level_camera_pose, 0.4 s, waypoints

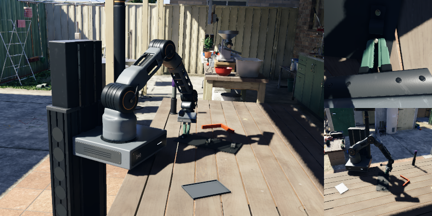R 144 545 1638, -5 96 -27, -98 1 21, 6. Base. Camera 571, 1 25 97, 100 -3 0
R536636660495596473402501521006 B500500500

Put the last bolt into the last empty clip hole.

R536636660495596473402501521016
